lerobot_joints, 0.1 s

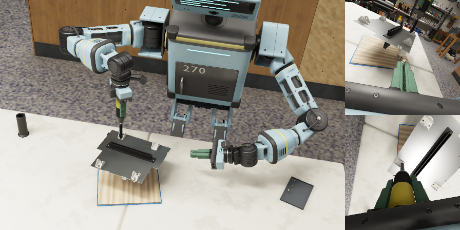R joints 113 65 -83 124 -85 97 -66, 398 -294 266, 0 0 -100, 82 57 0, 35. L joints 67 40 -72 99 -46 36 -75, 431 4 139, -4 -98 -21, -98 0 18, 3. Torso joints 449. Base. Camera 1718 47 1291, -79 -8 -60, -16 98 7
{"right_j1.pos": 113.3, "right_j2.pos": 64.8, "right_j3.pos": -82.9, "right_j4.pos": 123.7, "right_j5.pos": -84.5, "right_j6.pos": 96.7, "right_j7.pos": -66.1, "right_grip.pos": 32, "left_j1.pos": 66.7, "left_j2.pos": 40.1, "left_j3.pos": -72.4, "left_j4.pos": 99.3, "left_j5.pos": -45.7, "left_j6.pos": 35.9, "left_j7.pos": -75.3, "left_grip.pos": 2, "t1.pos": 448.9, "forward.pos": 0.0, "left.pos": 0.0, "turn_left.pos": 0.0}

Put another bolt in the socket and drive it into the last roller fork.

{"right_j1.pos": 113.0, "right_j2.pos": 64.9, "right_j3.pos": -83.2, "right_j4.pos": 123.8, "right_j5.pos": -85.0, "right_j6.pos": 96.4, "right_j7.pos": -65.7, "right_grip.pos": 23, "left_j1.pos": 66.8, "left_j2.pos": 40.1, "left_j3.pos": -72.4, "left_j4.pos": 99.3, "left_j5.pos": -45.7, "left_j6.pos": 35.9, "left_j7.pos": -75.2, "left_grip.pos": 0, "t1.pos": 448.7, "forward.pos": 0.0, "left.pos": -0.2, "turn_left.pos": 0.0}
